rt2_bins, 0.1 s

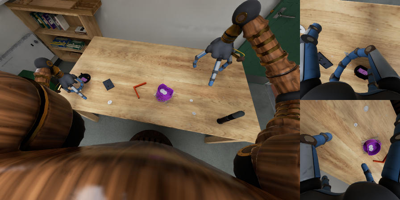R 623 -265 330, 0 0 -100, 0 100 0, 140, tips 0 -84 179, 146 0 157, 0 76 179, -144 0 159. L 425 684 83, 0 -17 -99, -78 61 -11, 0, tips 0 8 162, 116 0 177, 0 -8 162, -116 0 177. Base. Camera 95 13 821, 42 8 -90, 18 -98 0

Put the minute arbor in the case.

0 128 128 128 128 128 128 94 128 130 128 128 128 128 128 125 128 128 128 128 133 110 131 121 128 134 255 128 128 128 128 128 128 128 128 128 128 128 128 128 128 128
